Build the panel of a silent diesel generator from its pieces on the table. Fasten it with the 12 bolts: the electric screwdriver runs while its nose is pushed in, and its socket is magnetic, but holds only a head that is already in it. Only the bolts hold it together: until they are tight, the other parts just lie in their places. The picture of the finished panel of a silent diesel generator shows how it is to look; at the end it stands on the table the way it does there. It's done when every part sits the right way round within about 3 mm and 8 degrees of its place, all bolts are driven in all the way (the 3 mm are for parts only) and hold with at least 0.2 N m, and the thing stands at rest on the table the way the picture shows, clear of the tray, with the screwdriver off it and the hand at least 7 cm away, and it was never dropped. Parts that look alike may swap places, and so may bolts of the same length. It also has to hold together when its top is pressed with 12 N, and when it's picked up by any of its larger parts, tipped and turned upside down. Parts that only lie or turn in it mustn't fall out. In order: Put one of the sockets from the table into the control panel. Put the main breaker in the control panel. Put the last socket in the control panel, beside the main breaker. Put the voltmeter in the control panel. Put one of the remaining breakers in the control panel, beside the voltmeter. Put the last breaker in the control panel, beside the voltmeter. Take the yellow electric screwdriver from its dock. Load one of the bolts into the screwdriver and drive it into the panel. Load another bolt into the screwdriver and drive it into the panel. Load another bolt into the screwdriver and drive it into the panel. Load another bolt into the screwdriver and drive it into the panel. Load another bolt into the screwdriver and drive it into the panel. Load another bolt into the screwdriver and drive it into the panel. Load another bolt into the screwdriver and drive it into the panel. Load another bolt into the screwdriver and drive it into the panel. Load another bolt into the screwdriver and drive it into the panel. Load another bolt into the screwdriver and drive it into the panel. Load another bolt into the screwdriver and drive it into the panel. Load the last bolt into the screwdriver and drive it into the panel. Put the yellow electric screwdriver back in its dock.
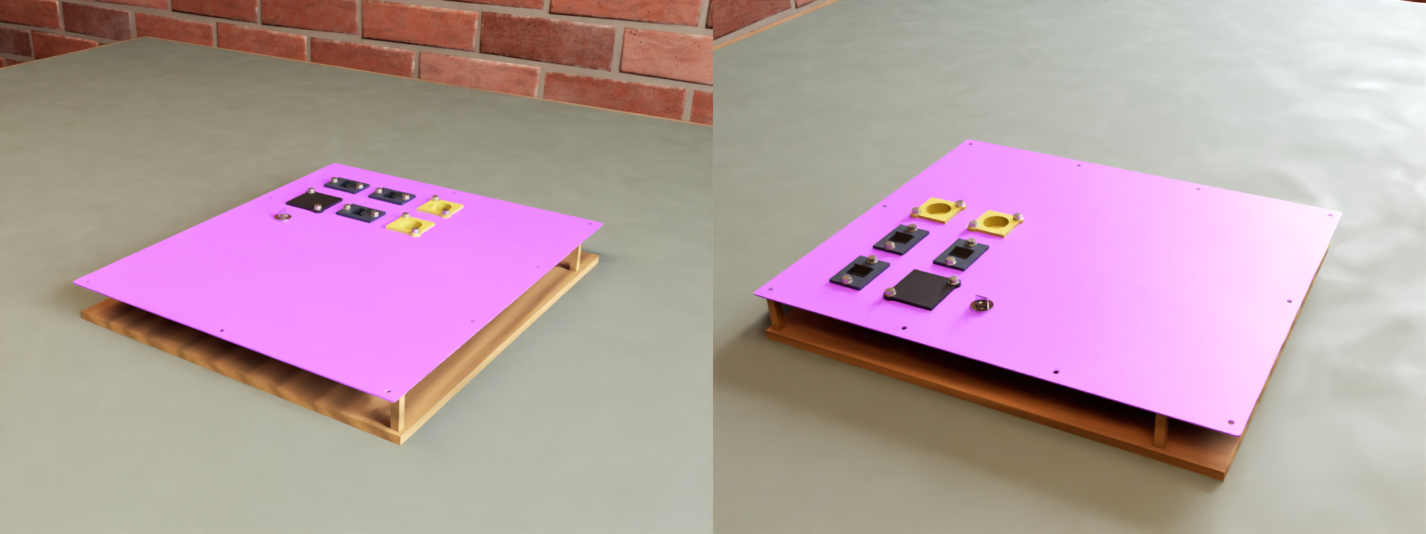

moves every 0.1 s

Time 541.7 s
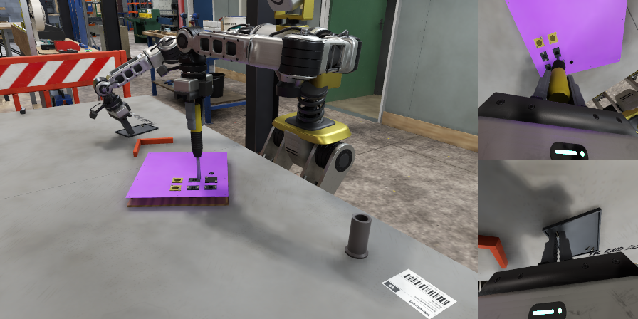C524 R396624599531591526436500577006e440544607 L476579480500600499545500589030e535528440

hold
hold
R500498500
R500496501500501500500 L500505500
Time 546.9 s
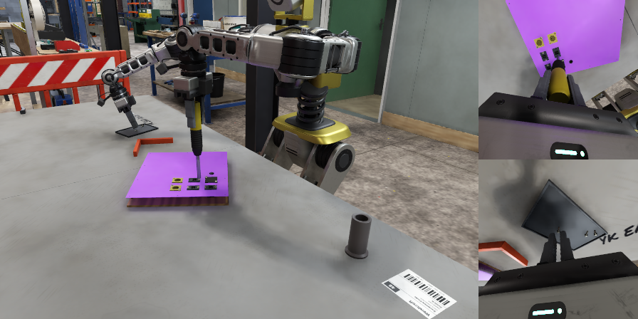C524 R398621608535594497475512596009e444542623 L476577481500600500546500589030e535528440

R499500501487461509500 L501490500
R498500500488459509500e506491515 L500491499
R498499500489459508500 L499490499
R498500500490458508500 L499491500
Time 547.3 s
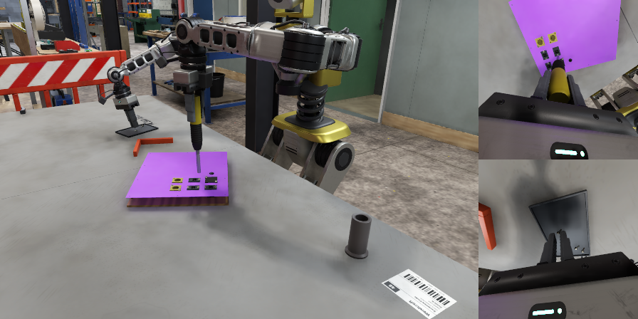C524 R398621609524597499424520562009e447539630 L476573480500600501545499589030e535525440

R499501500491458508500 L500493501
R498499500492458508500
R498499501493458508500
R498500500495457508500
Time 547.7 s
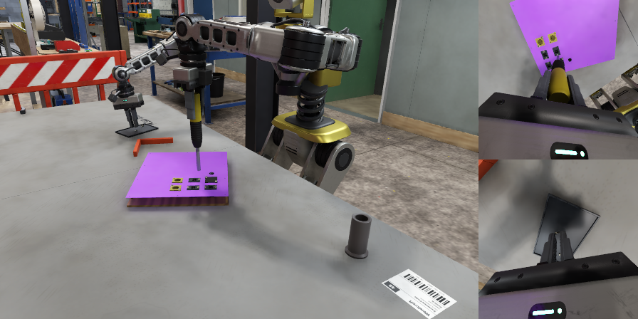C524 R397620609512599499401512503009e450538636 L476572480500600501545500589030e535525440

R498500500496457508500
R498500500497457508500
R498500501499457508500
R498499501500457508500
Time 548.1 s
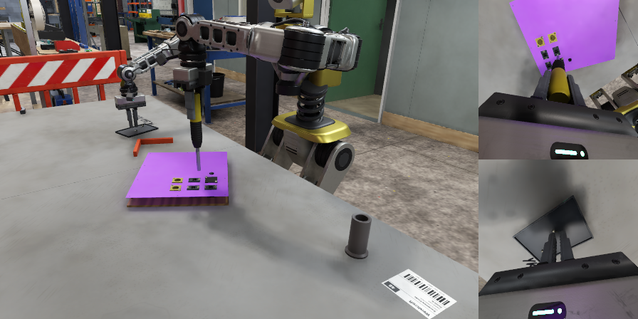C524 R396620609500600501418501443009e453537641 L476572481500600501545499589030e535525440

R498499500501457507500
R499499500503458507500e506496508
R499499500504459507500
R499499500504463506500
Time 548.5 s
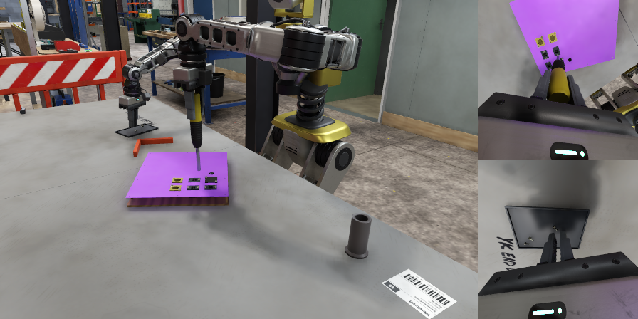C524 R395620609490600502459497409009e456536644 L476572481500600501545499589030e535525440

R499499500503470505500
R499499500502480504500
R499500500502489502500
hold
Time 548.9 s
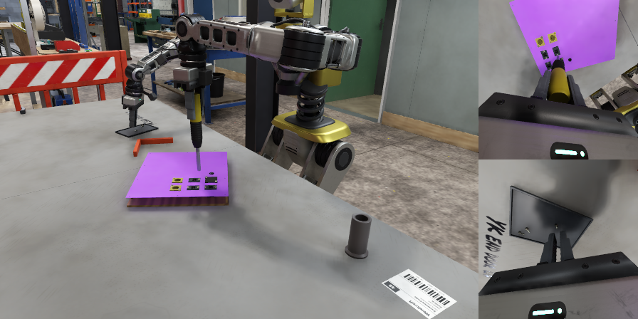C524 R395620609484599501491500400009e458536646 L476572481500600501545500589030e535525440

R500500500500499500500
hold
hold
hold
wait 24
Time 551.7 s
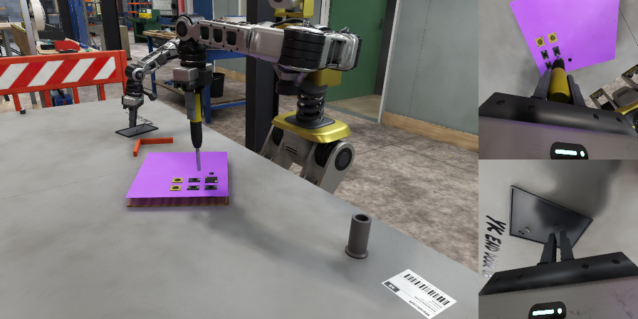C524 R395620609484599501491500400009e458536646 L476572481500600501545500589030e535525440

R500502500
R500505500
R501508500500501500500
R501509500
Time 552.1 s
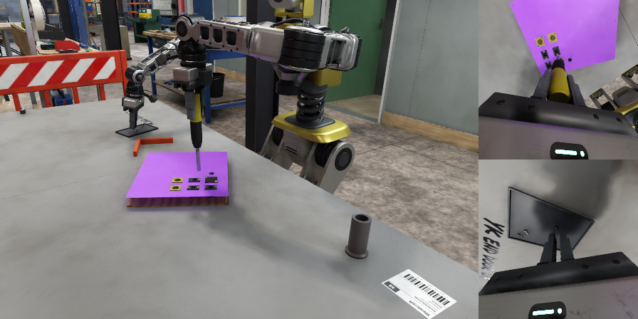C524 R395622609484599501491500400009e457537646 L476572481500600501545500589030e535525440

R500509500
R500507500
R501505500
R500503500
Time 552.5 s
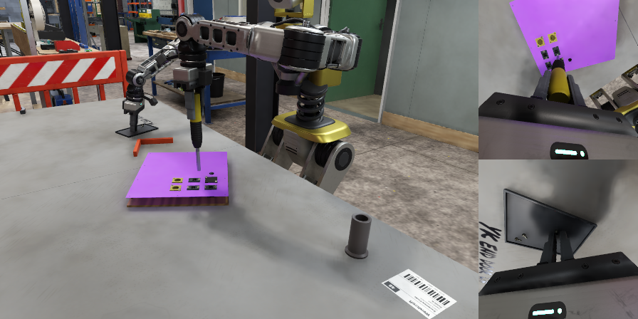C524 R395624609484599501491500400009e456537645 L476572481500600501545500589030e535525440

hold
hold
R500501500500500500491
hold
hold
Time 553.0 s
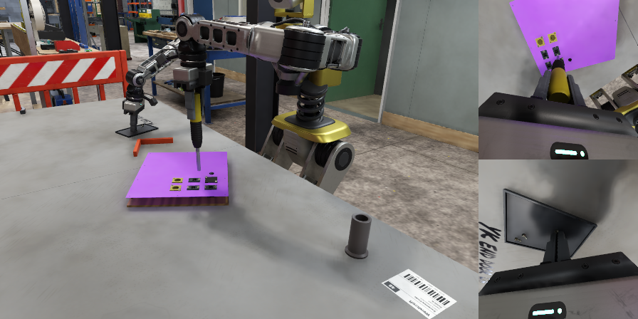C524 R395625609484599501490500400002e456537645 L476572480500600501545500589030e535525440

hold
hold
R500497500
R501493501
R501485499
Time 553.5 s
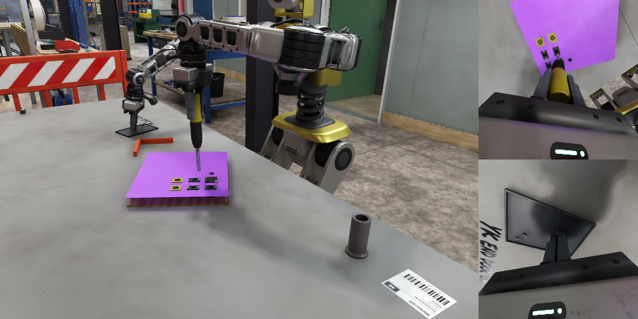C524 R395623609484599501491500400002e457537645 L476572480500600501545499589030e535525440

R503477496499501499500
R508475487497502497500
R515478478495503494500
R522486467492503491500
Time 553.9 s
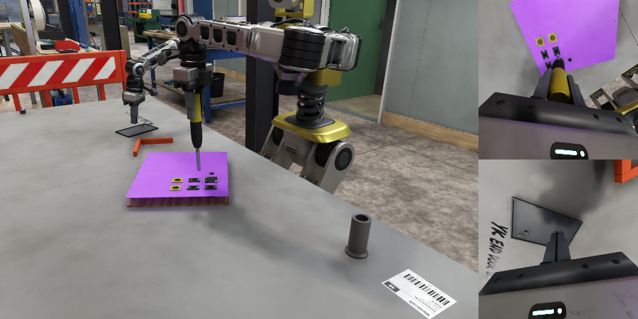C524 R399614604488599498488496401002e458535647 L476572481500600501545500589030e535525440

R528495459490504489500
R532500454488505488500e493498492
R533500453488506487500
R533500453488505486500
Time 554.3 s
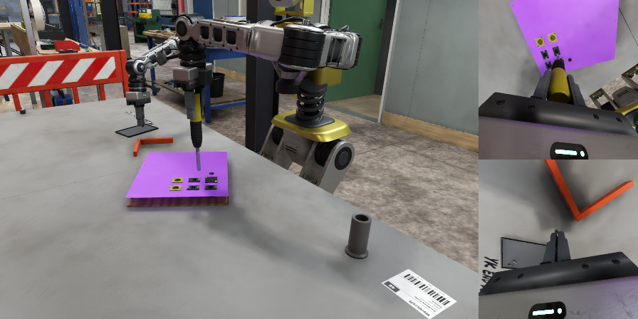C524 R411612585504598482479483404002e456535644 L476572481500600501545500589030e535524440

R532500453489505486500
R532499452489505486500e489503486
R533497452489505486500
R531496452490505485500
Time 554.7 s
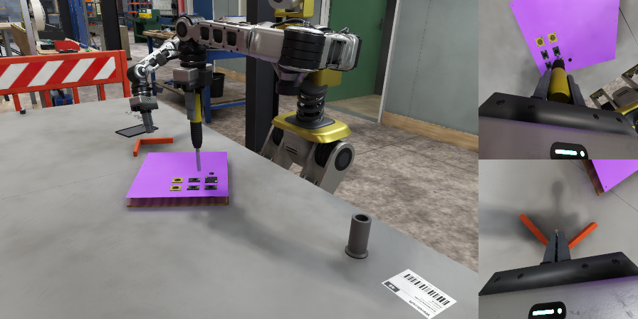C524 R425612564522591466468474409002e452537639 L476572480500600501545499589030e535525440

R531497453490505485500
R530498453490505485500
R530498454491504485500e489508479
R530498454491504485500
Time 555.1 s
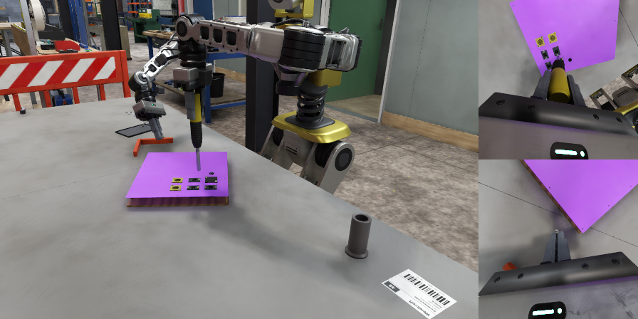C524 R438611544538579452455470416002e447540630 L476572481500600500545500589030e535525440

R530497454491504484500
R531496454491503484500
R531497454491503484500
R531496453492503484500
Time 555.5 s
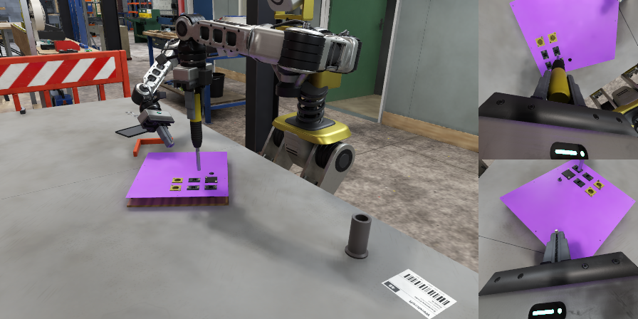C524 R449610527551564442446471421002e443548620 L476572481500600500545500589030e535525440

R531496453492502484500e497521468
R528496456493502485500
R525497462494502486500
R518497473495502490500
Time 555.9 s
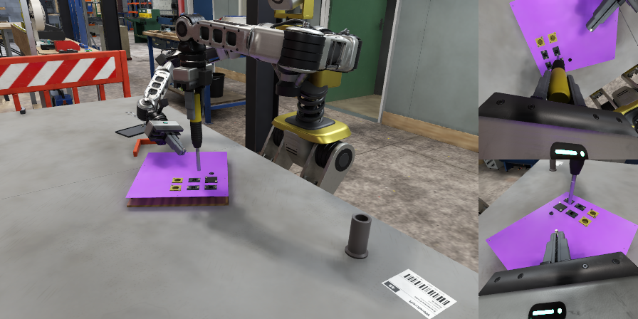C524 R462608506562542434436477426002e443557607 L476572480500600501545500589030e535525440

R512498483497501494500
R506499492499500497500
R502500497
hold
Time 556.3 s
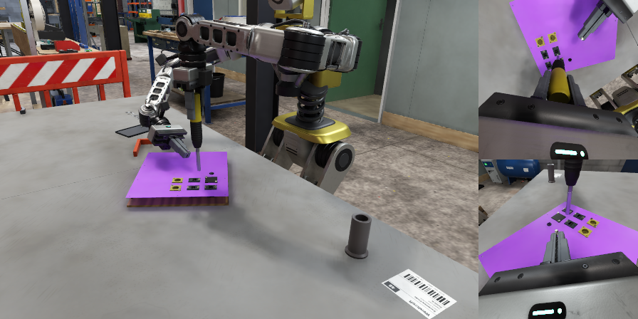C524 R466608501564536432435479427002e444560603 L476572481500600501545500589030e535525440

hold
hold
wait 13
L499497503
L497494508
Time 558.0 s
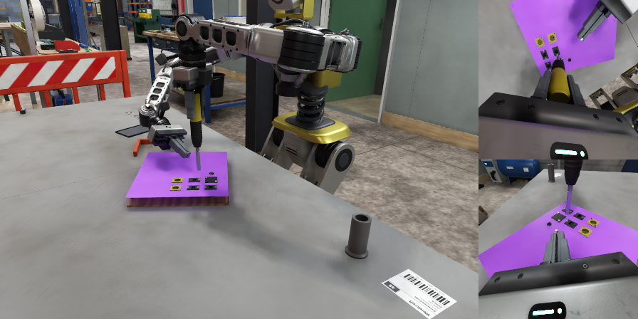C524 R466608501564536432435479427002e444560603 L475572481500600501545499589030e535525440

L494489517
L492484525
L490480531
L488479533
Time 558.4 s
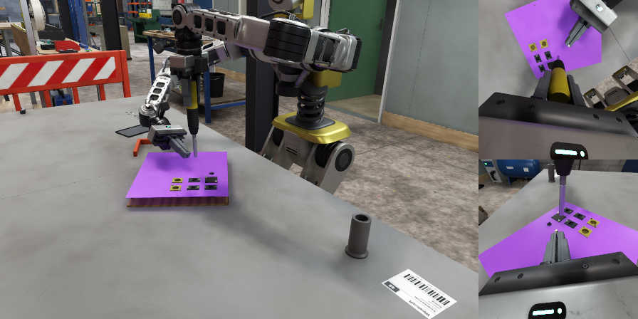C524 R466608501564536432435479427002e444560603 L472566490500600501545499589030e528522446

L489484530
L491490524
L494496514
L497499506
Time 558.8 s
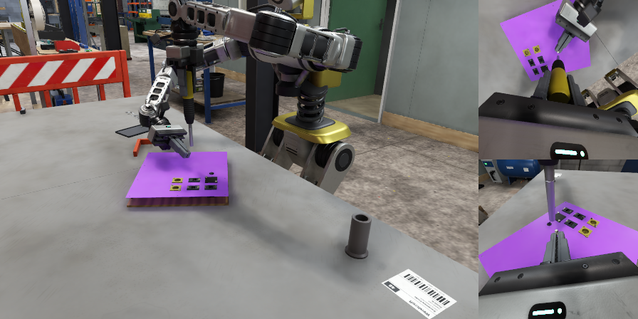C524 R466608501564536432435479427002e444560603 L469562501500600500545500589030e521519453

L499500502
hold
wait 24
L499500500
L497502501
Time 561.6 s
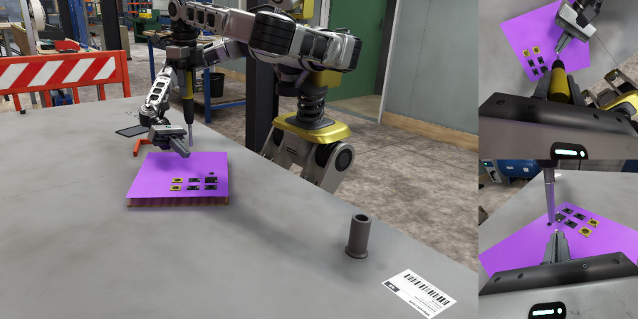C524 R466608501564536432435479427002e444560603 L468562501500600501545500589030e521519453

L495504502
L494505501
L494506499
R500499500 L497505499
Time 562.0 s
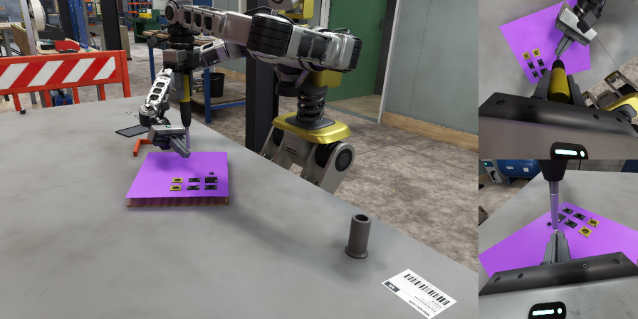C524 R466608501564536432435479427002e444560603 L466564502500600501545500589030e519520454

L499503500
L500502500
hold
L501501500
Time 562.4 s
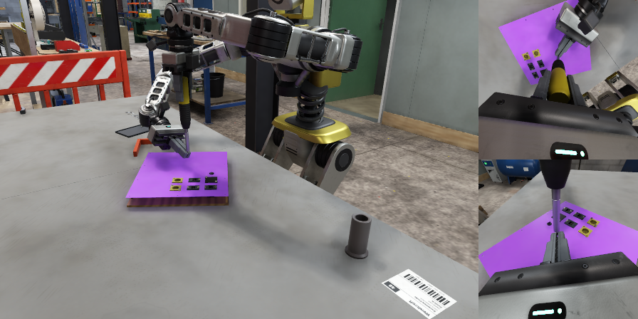C524 R466608501564537432435479427002e444560603 L466566501500600500545500589030e519520454

L501501500
R500499500499500499500 L501501501
R500499500500500498500 L501502501
R500499500503500495500
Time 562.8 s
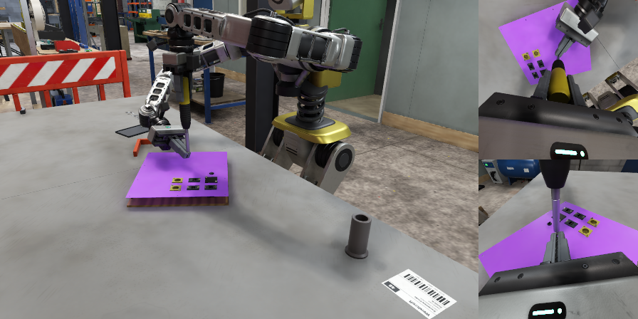C524 R466608501564536432435480427002e444560603 L466566501500600500545500589030e519521454

R501499500507500491500
R501498501508500488500
R501498501508500489500 L500500500
hold
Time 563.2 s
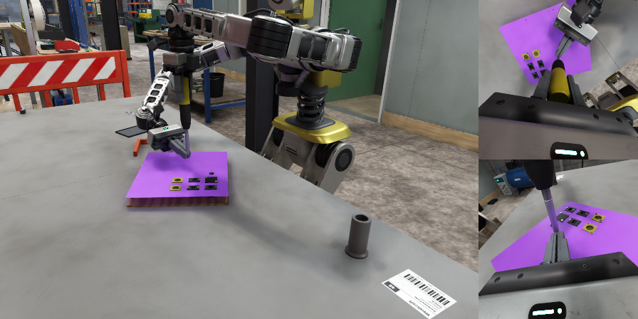C524 R466608501570534437433498426001e444560600 L466566502500600500545500589030e519521454

R500498500501501498500 L499500499500495500500
R500499501500501499500 L500500499500477500500
L500501499500458500500
L500500499500449500500
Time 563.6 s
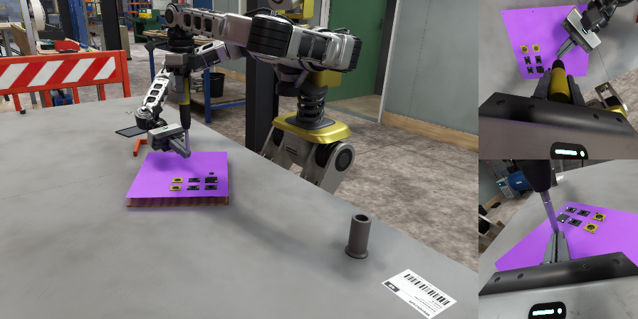C524 R466608501570533436433500426001e444560600 L466566501500600500525500597030e520520454

L500500499500448500500
L501499499500448500500
R500500500 L501499499500457500500
L500500500500494500500e500496501
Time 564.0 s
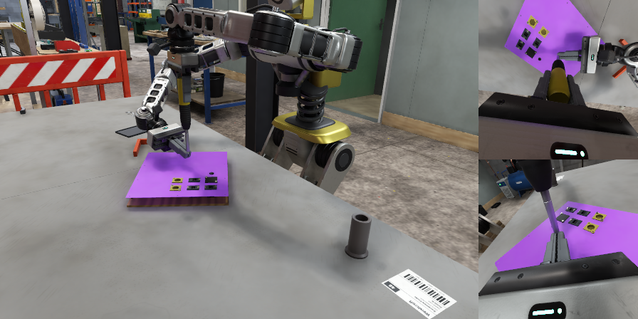C524 R466608501570533436433500426001e444560600 L466566501499600501447499585030e520518453

L500500501499532499500
L500500502499550500500
L500499501500552500500
L500499500500552499500
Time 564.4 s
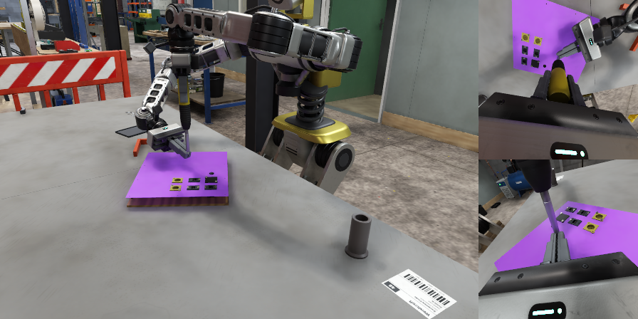C524 R466608501570533436433500426001e444560600 L466566501500600500502500600030e520519454

L500499501500547500500
L500499501500529500500
L500499500500511500500
hold
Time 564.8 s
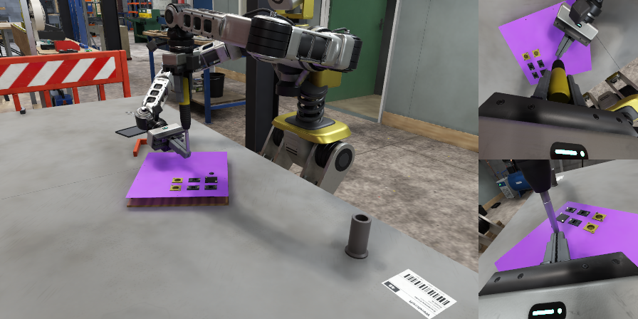C524 R466608501570533436433500426001e444560600 L466566501500600500546500589030e519521454

hold
hold
hold
R500500500500500500515
R500500500500500500511
